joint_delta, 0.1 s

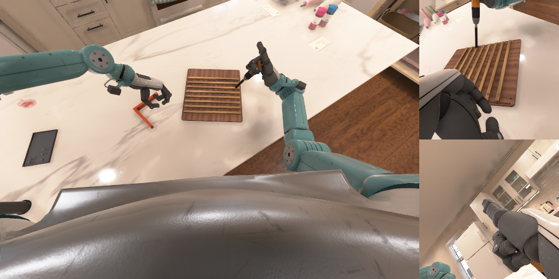R joints 33 8 10 62 115 -86 -21, 520 -144 202, -30 94 14, 88 21 43, 0, tips 66 94 79, 22 38 60, 5 35 57. L joints 91 48 -105 94 112 -44 -21, 472 161 93, -30 -7 -95, -52 85 10, 2, tips 18 -34 106, 18 -60 108, 7 -43 74. Torso joints 279. Base. Head -4 68. Camera 136 -4 549, 37 -3 -93, -7 -100 0

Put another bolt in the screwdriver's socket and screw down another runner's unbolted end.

R490520471527534522512500t498501500i500502499m500503498 L499500499500499501500500t501500500i500500500m500500500 B500500500
